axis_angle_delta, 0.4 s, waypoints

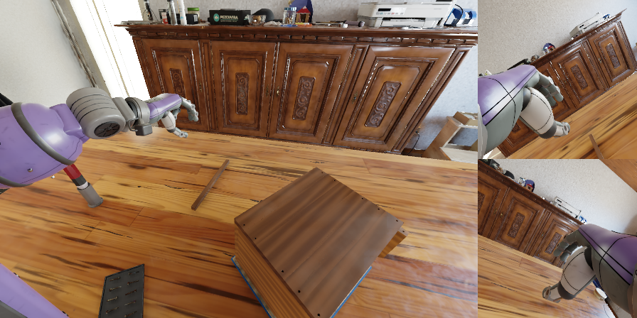R 539 -350 302, 51 12 -85, 86 0 52, 58, tips 15 10 125, 24 84 125, 7 83 126, -10 40 66. L 539 351 303, 51 -12 -85, -86 0 -52, 39, tips 15 -20 124, 24 -74 125, 6 -74 125, -10 -40 66. Base. Head 23 39. Camera 165 34 563, 71 31 -63, 40 -92 0

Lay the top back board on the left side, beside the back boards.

right position: 0.0 0.1 0.1; rotation: 0.21 -0.97 0.09 0.3; gripper: 5.9; thumb: 0.0 -0.1 0.0; index: 0.0 0.0 0.0; middle: 0.0 0.0 0.0; ring: 0.0 0.0 0.0
left position: 0.0 0.0 -0.1; rotation: -0.73 0.67 -0.09 0.1; thumb: 0.0 0.0 0.1; index: -0.1 0.0 0.1; middle: 0.0 0.0 0.0; ring: 0.0 0.0 0.0
base: -0.1 4.9 7.3
head: 0.1 -0.2
